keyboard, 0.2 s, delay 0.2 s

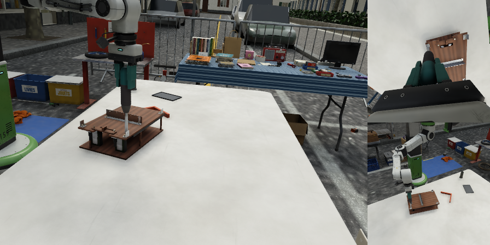R -167 245 937, 1 100 0, -91 1 42, 32. Base. Camera 1266, 2 36 93, 100 -7 0

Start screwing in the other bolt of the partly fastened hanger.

> f1 x32
